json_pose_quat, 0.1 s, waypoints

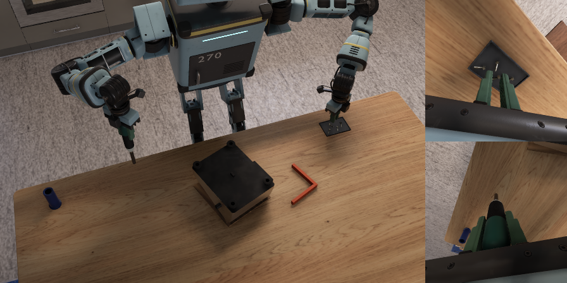R 375 -430 1110, 0 0 -100, 77 64 0, 32. L 327 420 820, 0 1 -100, -47 88 1, 14. Base. Camera 1402 -428 2300, -59 17 -79, 31 95 -2
{"right": {"position": [0.375, -0.430, 1.110], "rotation": [0.003, 0.425, 0.905, 0.000], "gripper": 0.032}, "left": {"position": [0.327, 0.420, 0.820], "rotation": [0.000, -0.245, 0.970, 0.003], "gripper": 0.014}, "base": [0.000, 0.000, 0.000]}

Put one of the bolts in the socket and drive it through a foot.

{"right": {"position": [0.383, -0.354, 1.120], "rotation": [0.003, 0.425, 0.905, 0.003], "gripper": 0.000}, "left": {"position": [0.327, 0.420, 0.819], "rotation": [0.001, -0.240, 0.971, 0.003]}, "base": [-0.001, 0.000, 0.000]}
